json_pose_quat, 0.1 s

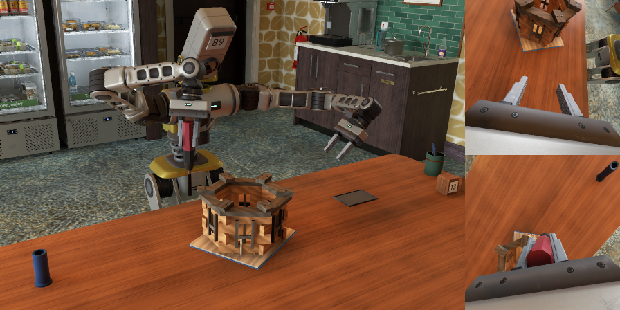R 474 -260 372, 23 -20 -95, -67 -74 0, 30. L 444 334 227, -11 -66 -74, -99 4 11, 60. Base. Camera 1688 -857 827, -80 49 -34, 52 85 1
{"right": {"position": [0.474, -0.260, 0.372], "rotation": [0.054, 0.921, -0.358, 0.143], "gripper": 0.030}, "left": {"position": [0.444, 0.334, 0.227], "rotation": [0.293, 0.662, -0.657, 0.208], "gripper": 0.060}, "base": [0.000, 0.000, 0.000]}

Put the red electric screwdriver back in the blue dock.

{"right": {"position": [0.463, -0.309, 0.367], "rotation": [0.062, 0.903, -0.402, 0.138], "gripper": 0.000}}
